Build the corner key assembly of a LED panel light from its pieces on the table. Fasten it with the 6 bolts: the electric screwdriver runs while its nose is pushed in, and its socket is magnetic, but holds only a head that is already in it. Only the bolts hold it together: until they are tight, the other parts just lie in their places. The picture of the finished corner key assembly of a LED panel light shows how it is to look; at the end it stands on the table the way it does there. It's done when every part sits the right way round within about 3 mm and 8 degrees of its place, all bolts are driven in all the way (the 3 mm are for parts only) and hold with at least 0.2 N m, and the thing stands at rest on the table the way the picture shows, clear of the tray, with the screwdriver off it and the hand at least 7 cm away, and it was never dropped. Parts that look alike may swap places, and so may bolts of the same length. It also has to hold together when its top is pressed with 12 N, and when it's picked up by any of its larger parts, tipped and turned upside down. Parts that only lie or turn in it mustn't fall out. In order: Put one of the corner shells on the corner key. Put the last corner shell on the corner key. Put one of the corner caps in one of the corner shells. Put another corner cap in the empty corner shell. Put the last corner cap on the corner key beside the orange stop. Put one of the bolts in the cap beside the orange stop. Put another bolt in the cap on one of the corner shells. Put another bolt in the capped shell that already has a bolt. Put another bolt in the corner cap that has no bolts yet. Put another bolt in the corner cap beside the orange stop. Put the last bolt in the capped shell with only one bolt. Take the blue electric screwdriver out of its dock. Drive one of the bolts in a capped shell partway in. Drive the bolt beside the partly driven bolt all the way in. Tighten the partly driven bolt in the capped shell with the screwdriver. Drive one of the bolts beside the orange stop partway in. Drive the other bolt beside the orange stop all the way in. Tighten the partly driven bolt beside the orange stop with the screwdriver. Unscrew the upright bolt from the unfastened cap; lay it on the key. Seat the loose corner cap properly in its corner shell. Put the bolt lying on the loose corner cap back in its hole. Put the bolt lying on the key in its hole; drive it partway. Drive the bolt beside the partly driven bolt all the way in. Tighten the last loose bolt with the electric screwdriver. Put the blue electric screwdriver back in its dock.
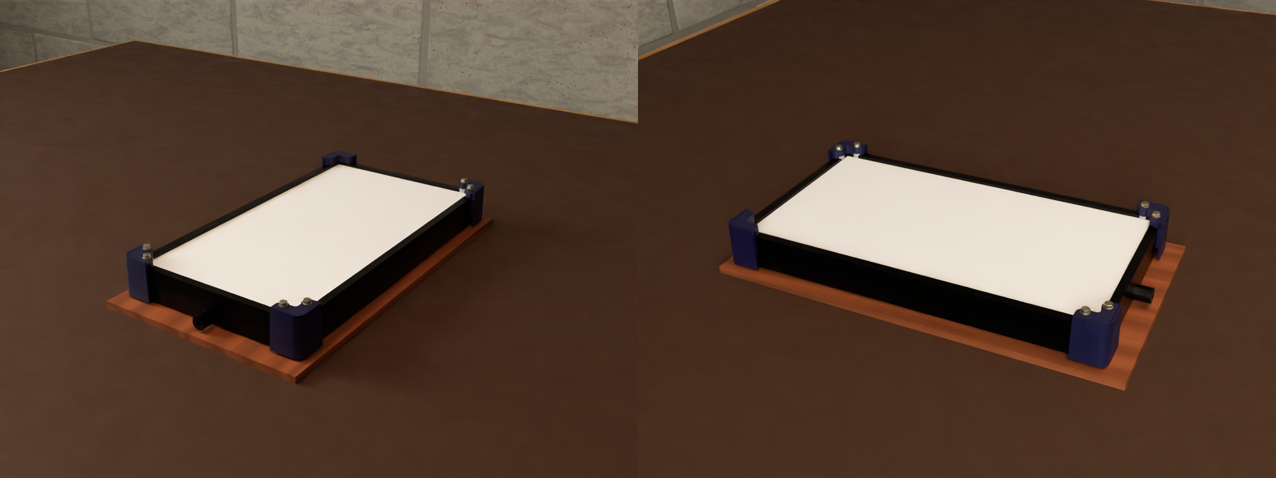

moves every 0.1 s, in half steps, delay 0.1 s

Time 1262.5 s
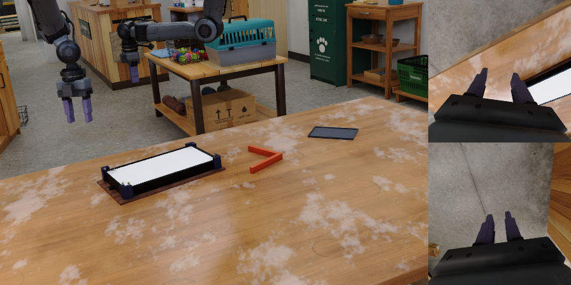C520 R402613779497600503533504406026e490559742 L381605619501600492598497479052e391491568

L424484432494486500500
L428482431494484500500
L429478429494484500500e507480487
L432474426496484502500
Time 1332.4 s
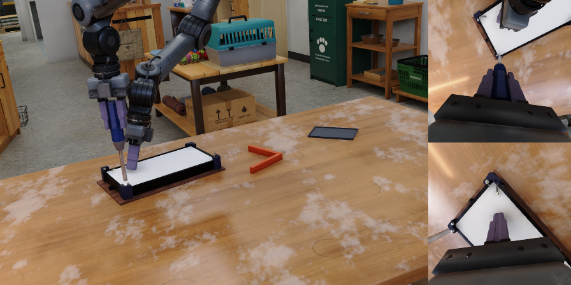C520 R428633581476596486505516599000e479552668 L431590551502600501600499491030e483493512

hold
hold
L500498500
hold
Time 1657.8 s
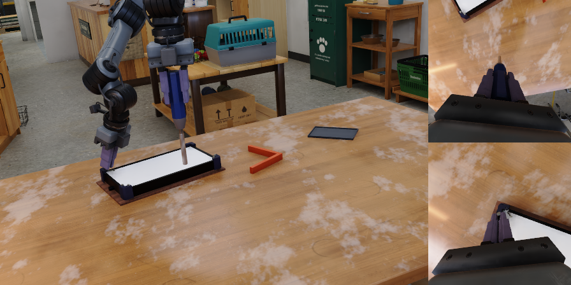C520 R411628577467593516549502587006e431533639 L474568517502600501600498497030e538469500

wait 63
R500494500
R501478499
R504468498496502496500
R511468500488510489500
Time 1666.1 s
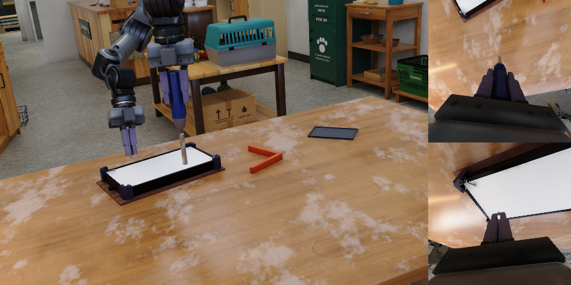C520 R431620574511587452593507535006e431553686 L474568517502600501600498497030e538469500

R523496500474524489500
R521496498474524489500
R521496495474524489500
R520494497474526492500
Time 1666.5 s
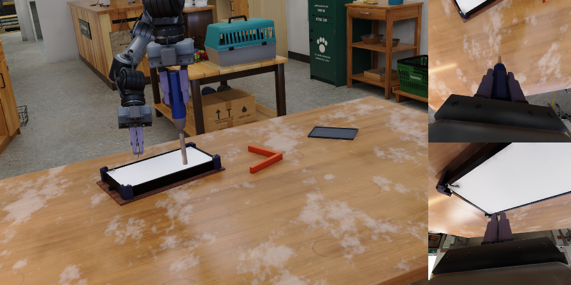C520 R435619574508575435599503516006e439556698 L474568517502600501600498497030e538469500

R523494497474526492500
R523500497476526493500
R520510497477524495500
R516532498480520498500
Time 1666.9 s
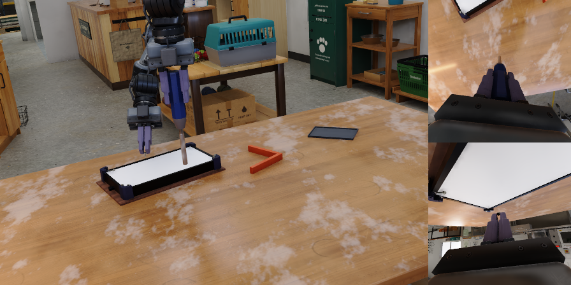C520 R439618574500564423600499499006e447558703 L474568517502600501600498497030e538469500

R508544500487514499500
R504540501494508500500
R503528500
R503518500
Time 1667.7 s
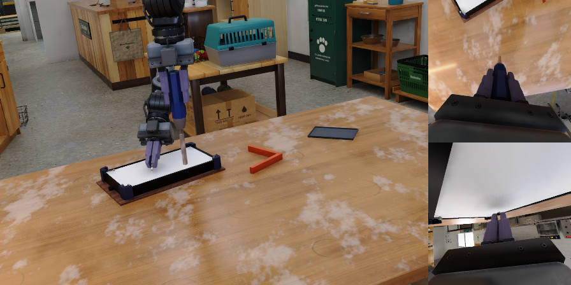C520 R442629574491555417599497488006e455561702 L474568517502600501600498497030e538469500

hold
hold
hold
hold
hold
R500500500
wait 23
R500502500
R500506500
R501506499
R501504499
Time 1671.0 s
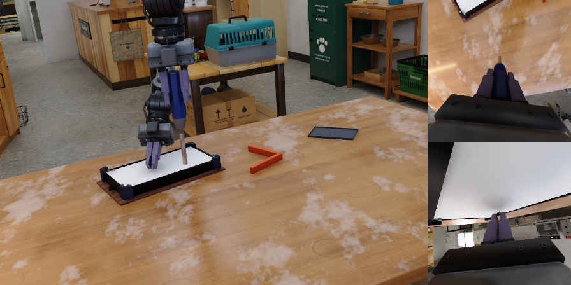C520 R442629574492555417599497488006e456561702 L474568517502600501600498497030e538469500

hold
R497502500500500500514
R497502500500500500506
hold
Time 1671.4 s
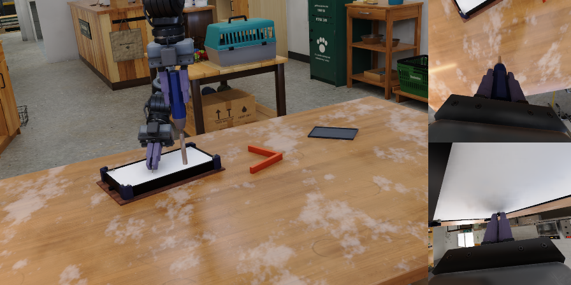C520 R442630574492555417599497488006e456561701 L474568517502600501600498497030e538469500

hold
hold
hold
hold
hold
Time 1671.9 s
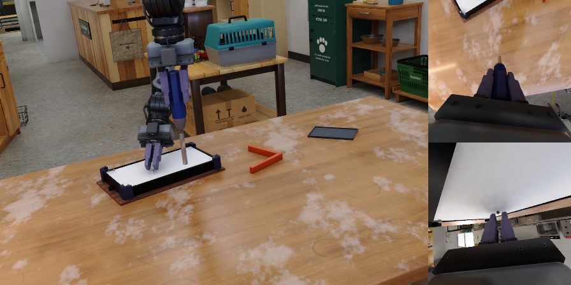C520 R442630574492555417599497488012e456561701 L474568517502600501600498497030e538469500

hold
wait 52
R500488500
R499472501
R489462503508500500500e478494512
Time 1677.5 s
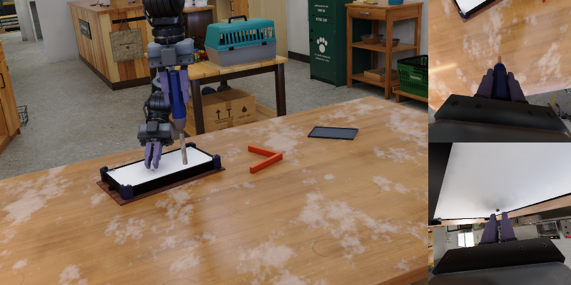C520 R442627574492555417599497488012e455561703 L474568517502600501600498497030e538469500

R476460505520500500515
R460470504528500499500
R458488504534502499500
R456496505537502499500
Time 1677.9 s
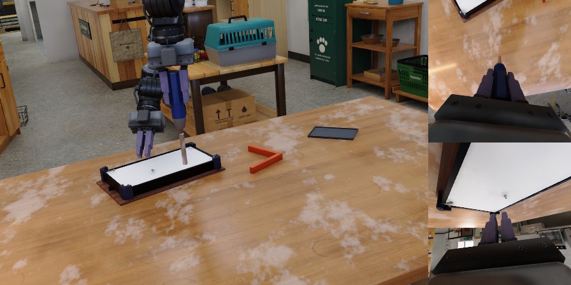C520 R436621575492568427599498487013e450559703 L474568517502600501600498497030e538469500

R458496504537500496500
R455498507537498496500
R455502507537498496500
R456502508535498495500
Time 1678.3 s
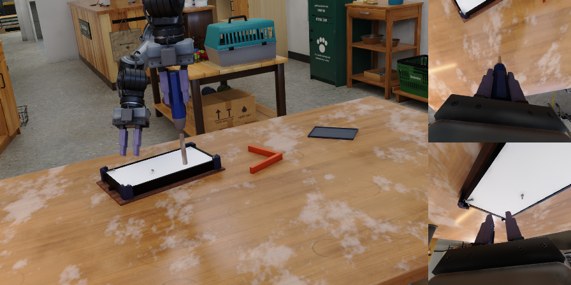C520 R425621577493587452599501487027e444559689 L474568517502600501600498497030e538469500

R456500511535496495500
R455500512535494495500
R455500512537492494500
R452502509535490495500
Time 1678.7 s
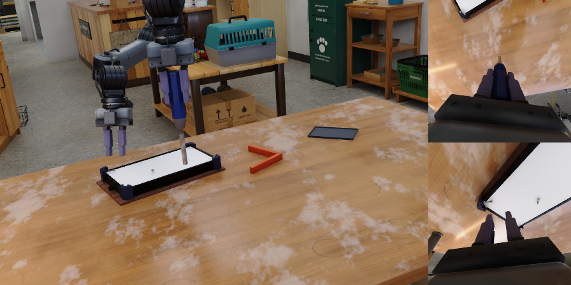C520 R415621580498597476600500491027e443557672 L474568517502600501600498497030e538469500

R451502508532488495500
R461516506527488495500
R475534503520490497500
R487538505511494497500
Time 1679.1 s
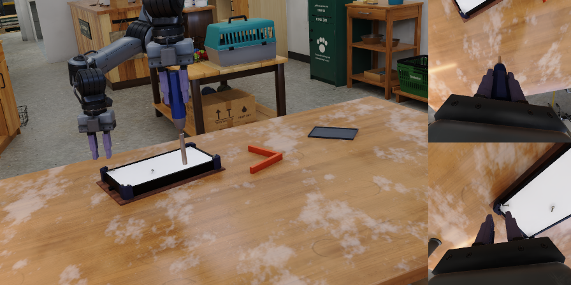C520 R406625581502600496600498500027e437549658 L474568517502600501600498497030e538469500

R494530503
R499520501
R500512500
hold
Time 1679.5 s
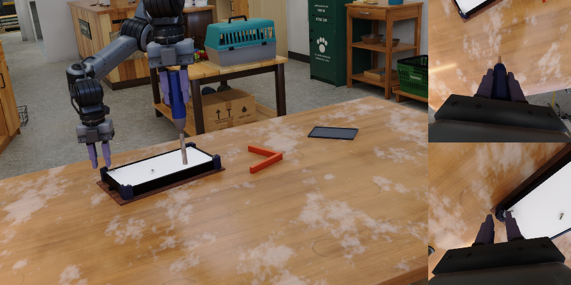C520 R406630581503600498600497501027e435548657 L474568517502600501600498497030e538469500

R500502500
hold
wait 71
R500502500
R499504499
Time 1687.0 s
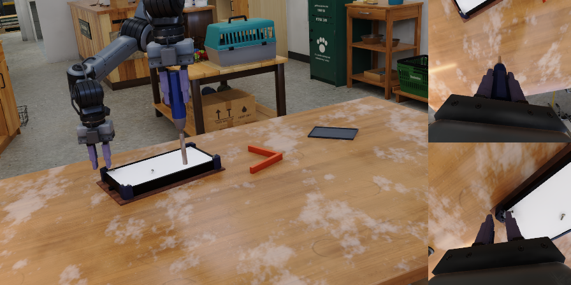C520 R406630581503600498600497501027e435548657 L474568517502600501600498497030e538469500

R499506499
R501506499
hold
R500502500
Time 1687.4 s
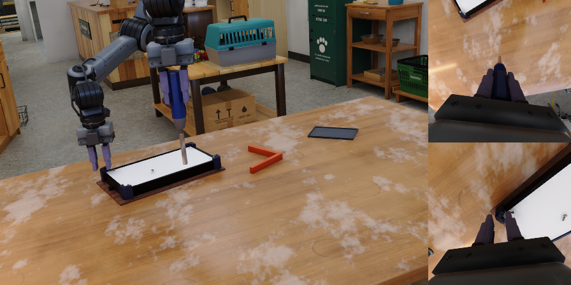C520 R406632581503600498600497501027e435548657 L474568517502600501600498497030e538469500

R497502500500500500497
hold
R500500500
hold
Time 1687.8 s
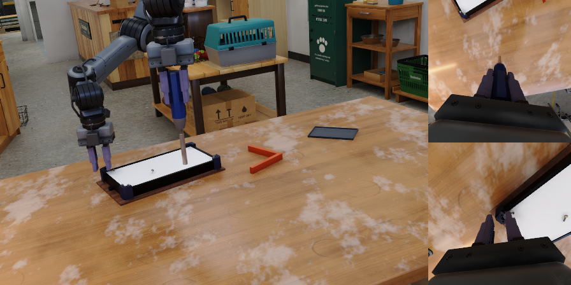C520 R405632581503600498600497501027e435548657 L474568517502600501600498497030e538469500

hold
R500500500500500500497
hold
R500500500500500500497
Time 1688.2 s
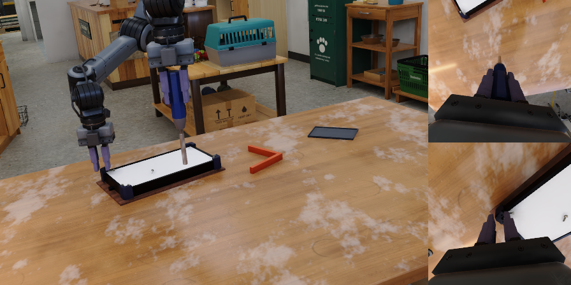C520 R405632581503600498600497501021e435548657 L474568517502600501600498497030e538469500

hold
R500500500500500500497
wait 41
R500498500
R500496500
R499496499
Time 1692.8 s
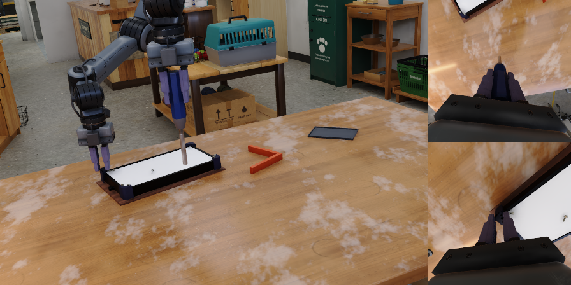C520 R405632582503600498600497501019e435548657 L474568517502600501600498497030e538469500

R499496499
R499494499
R500494500
R501494499
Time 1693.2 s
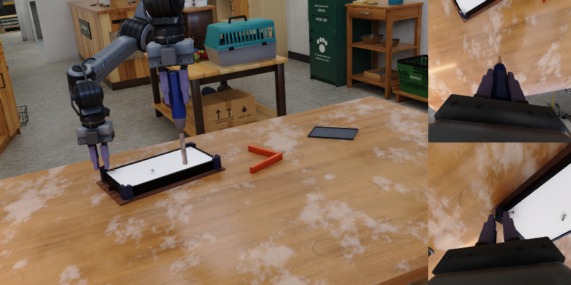C520 R405631582503600498600497501019e435548657 L474568517502600501600498497030e538469500

hold
R501498499
hold
hold
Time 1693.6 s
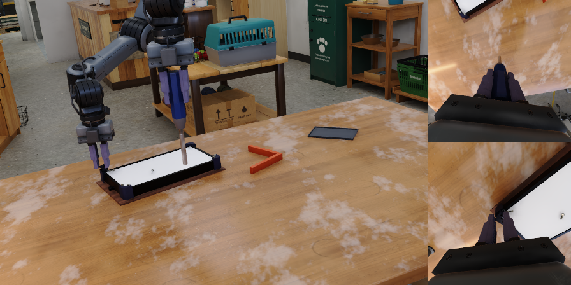C520 R406630581503600498600497501019e435548657 L474568517502600501600498497030e538469500

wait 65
R500498500499508501500
R501500501497522503500
R503500503496528502500
R504500501496526502500
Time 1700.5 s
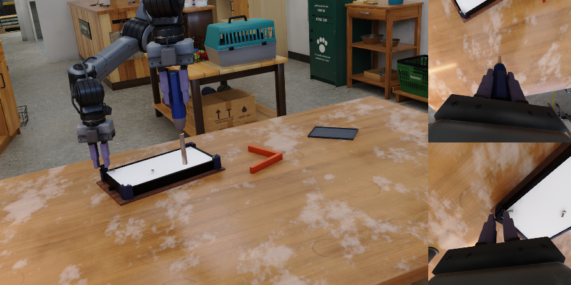C520 R406630582502600496599498490019e437550659 L474568517502600501600498497030e538469500

R503500500497520503500
R500500500497512503500
R499500501499508501500
hold
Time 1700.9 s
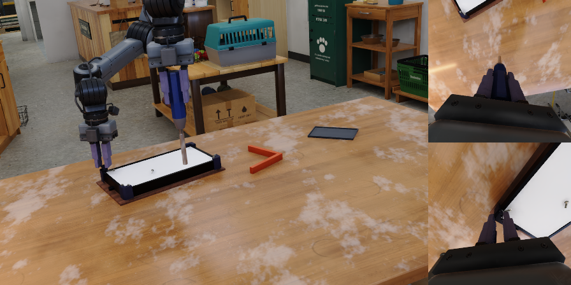C520 R406630582499600494597499477019e439552661 L474568517502600501600498497030e538469500

R499498499500502500500
hold
R500500500
hold
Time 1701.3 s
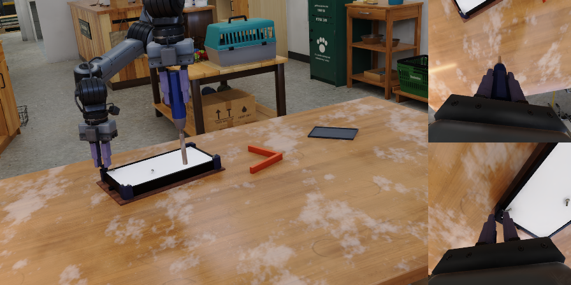C520 R406630582499600494597499475019e439552661 L474568517502600501600498497030e538469500

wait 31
R499504499
R499508499
R499508501
R499506501
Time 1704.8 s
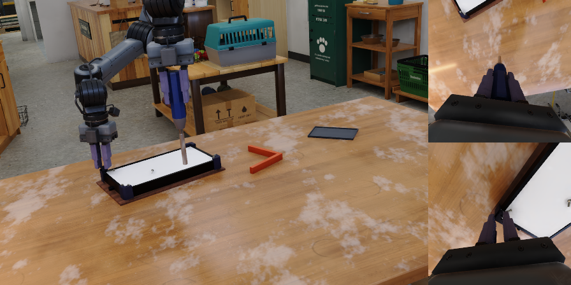C520 R406631582499600494597499475019e438552661 L474568517502600501600498497030e538469500

hold
hold
hold
R499500499
hold
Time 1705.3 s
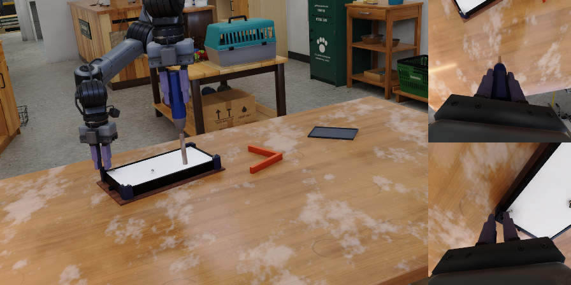C520 R406632583499600494597499475019e438551661 L474568517502600501600498497030e538469500

hold
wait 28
R500502500
hold
hold
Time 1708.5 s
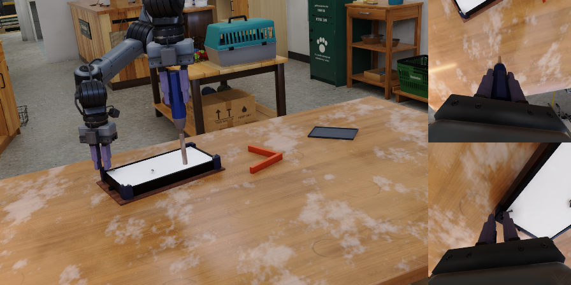C520 R406632582499600494597499475019e438551661 L474568517502600501600498497030e538469500

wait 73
R500500500500500500509
hold
hold
hold
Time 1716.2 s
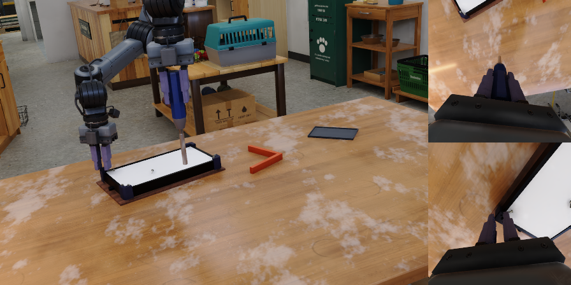C520 R406632583499600494597499475019e438551661 L474568517502600501600498497030e538469500

hold
hold
R499500499
hold
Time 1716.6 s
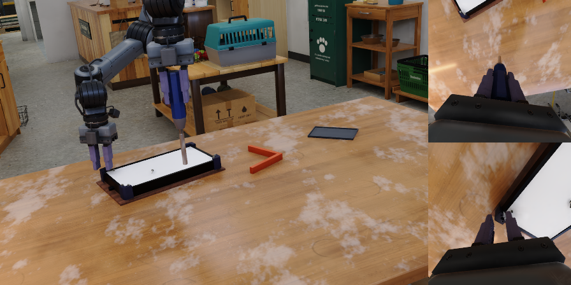C520 R406632583499600494597499475028e438551661 L474568517502600501600498497030e538469500

hold
hold
hold
hold
hold
hold
hold
hold
hold
hold
R500500500
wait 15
R500504500503500497500
R501506499504500496500
R500506497504500496500
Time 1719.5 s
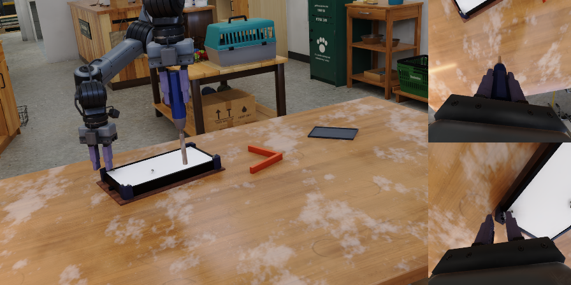C520 R405633583501600495597498475028e438550659 L474568517502600501600498497030e538469500

R501504499
hold
R500500500
R500500500500500500497
